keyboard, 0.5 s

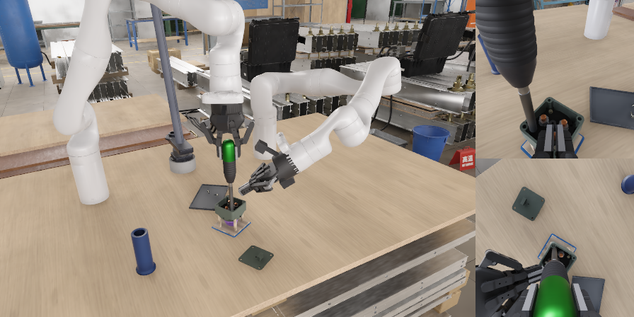R -35 356 804, 0 100 -1, -100 0 9, 32. L 10 484 832, -84 55 -1, -1 0 100, 2. Camera 605, -1 43 90, 100 3 0

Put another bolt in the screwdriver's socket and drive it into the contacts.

R> f8 x32 L> z4
